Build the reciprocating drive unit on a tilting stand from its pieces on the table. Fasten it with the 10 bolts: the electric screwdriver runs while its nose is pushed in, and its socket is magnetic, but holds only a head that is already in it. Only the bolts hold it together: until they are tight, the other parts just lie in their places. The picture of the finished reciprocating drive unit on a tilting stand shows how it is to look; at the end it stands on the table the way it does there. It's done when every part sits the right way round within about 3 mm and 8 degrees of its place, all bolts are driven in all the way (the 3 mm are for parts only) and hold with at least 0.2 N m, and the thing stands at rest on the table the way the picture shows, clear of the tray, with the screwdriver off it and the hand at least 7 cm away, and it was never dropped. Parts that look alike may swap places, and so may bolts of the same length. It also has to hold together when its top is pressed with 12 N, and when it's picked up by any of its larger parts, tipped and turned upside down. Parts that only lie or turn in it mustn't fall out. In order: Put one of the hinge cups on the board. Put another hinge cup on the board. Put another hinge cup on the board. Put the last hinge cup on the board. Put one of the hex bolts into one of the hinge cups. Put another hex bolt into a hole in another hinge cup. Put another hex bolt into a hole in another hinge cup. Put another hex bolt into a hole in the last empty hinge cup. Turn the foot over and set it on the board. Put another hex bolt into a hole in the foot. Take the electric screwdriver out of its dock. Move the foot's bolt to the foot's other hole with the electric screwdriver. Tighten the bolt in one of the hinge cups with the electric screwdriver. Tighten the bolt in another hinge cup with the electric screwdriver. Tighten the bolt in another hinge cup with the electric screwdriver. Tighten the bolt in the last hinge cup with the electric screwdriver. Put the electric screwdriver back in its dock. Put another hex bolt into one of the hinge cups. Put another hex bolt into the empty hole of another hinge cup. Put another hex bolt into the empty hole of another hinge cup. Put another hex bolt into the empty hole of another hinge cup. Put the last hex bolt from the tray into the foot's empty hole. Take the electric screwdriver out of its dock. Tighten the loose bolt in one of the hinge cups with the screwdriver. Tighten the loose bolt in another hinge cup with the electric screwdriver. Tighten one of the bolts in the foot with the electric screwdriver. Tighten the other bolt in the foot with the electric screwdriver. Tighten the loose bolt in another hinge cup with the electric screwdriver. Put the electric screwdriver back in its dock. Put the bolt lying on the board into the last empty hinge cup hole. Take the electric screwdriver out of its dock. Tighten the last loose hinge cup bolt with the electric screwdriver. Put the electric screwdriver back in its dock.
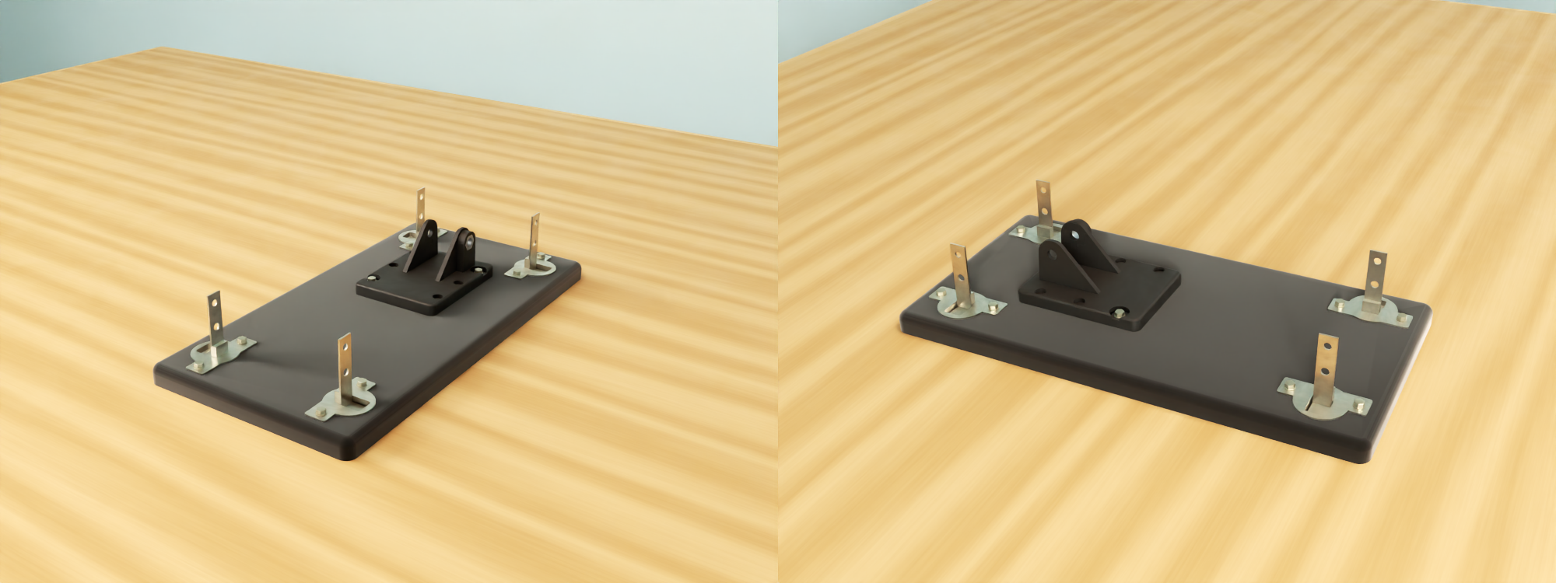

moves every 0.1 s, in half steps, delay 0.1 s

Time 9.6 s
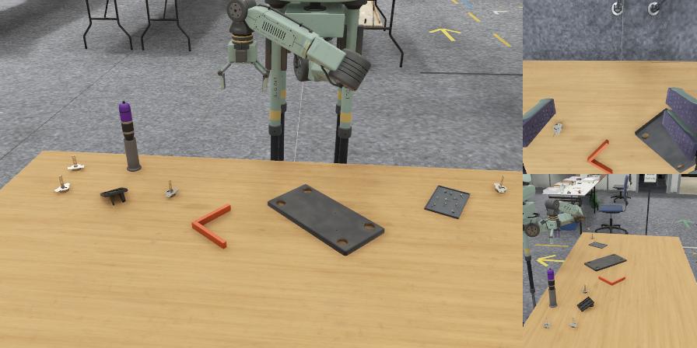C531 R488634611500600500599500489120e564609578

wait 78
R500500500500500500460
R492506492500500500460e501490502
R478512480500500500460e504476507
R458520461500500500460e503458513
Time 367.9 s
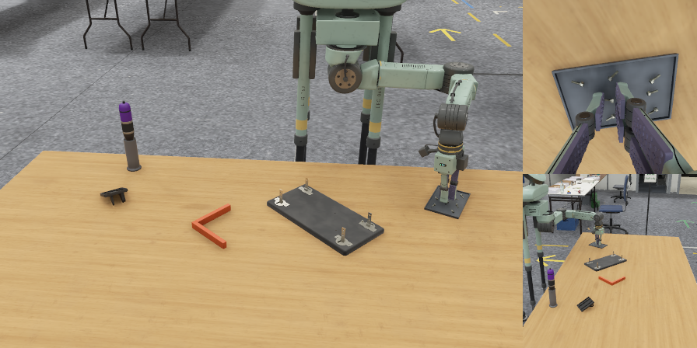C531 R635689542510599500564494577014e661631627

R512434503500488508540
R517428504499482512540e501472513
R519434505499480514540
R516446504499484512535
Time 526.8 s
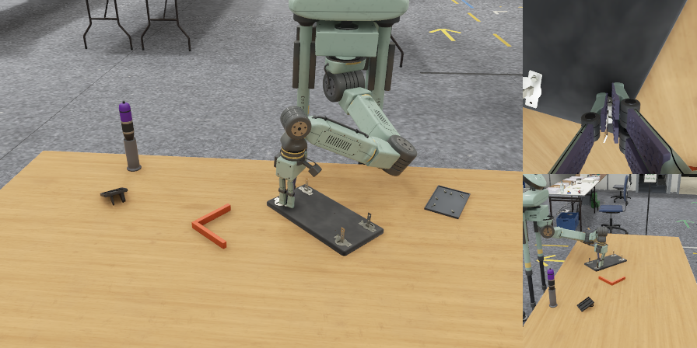C531 R520690537494600506448502415005e600668561

hold
hold
hold
hold
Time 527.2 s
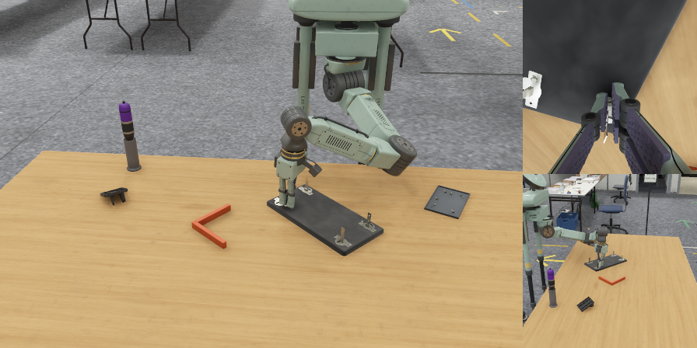C531 R520690537494600506448502415005e600669561

hold
hold
hold
hold
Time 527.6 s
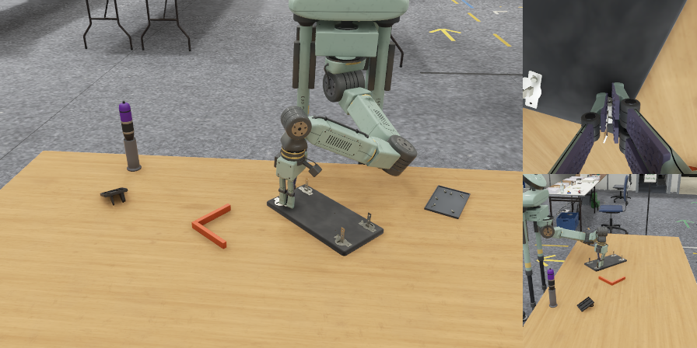C531 R520690537494600506448502415005e600669561

hold
R500504500
R498502500
hold
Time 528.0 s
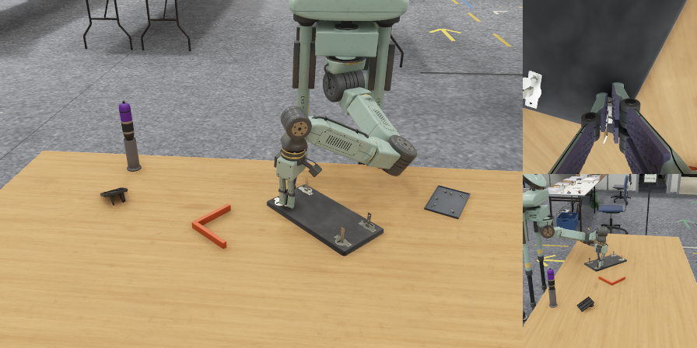C531 R520690537494600506448502415005e600669561

R502502500
R501502502
hold
R500502502
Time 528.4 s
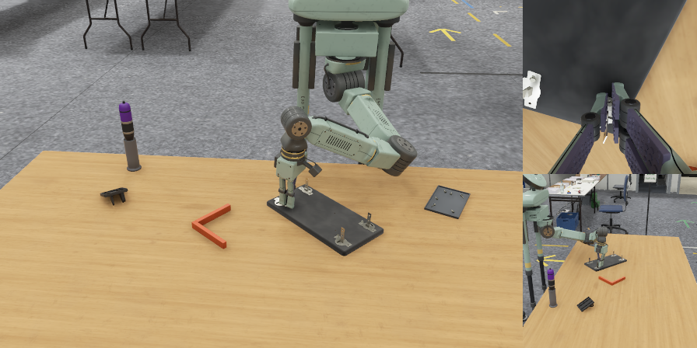C531 R520690537494600506448502415005e600669562

R498502500
hold
R500504500
hold
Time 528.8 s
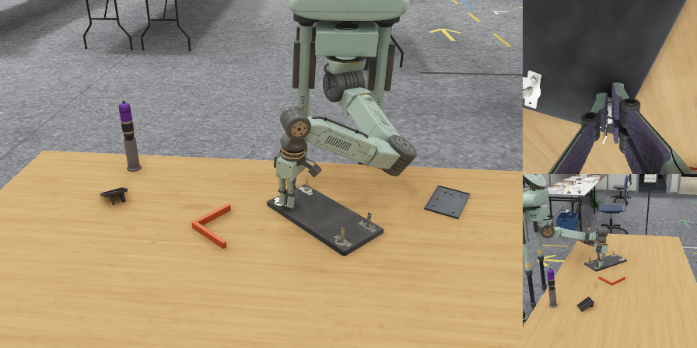C531 R520690537494600506448502415005e600669561

R500502500
hold
hold
hold
